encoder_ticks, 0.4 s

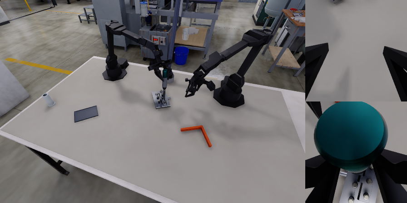R joints 75 14 86 -26 44 40, 260 44 202, 45 50 -74, 74 -67 -1, 31. L joints 50 -10 125 14 51 -47, 238 192 113, 1 -32 -95, -100 0 -1, 66. Camera 967 231 738, -66 -25 -71, -34 94 -2
2904,2208,3026,1753,2550,2508,31,2622,1931,3474,2213,2630,1511,66

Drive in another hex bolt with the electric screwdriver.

2904,2208,3032,1748,2541,2512,26,2622,1931,3474,2213,2630,1511,66
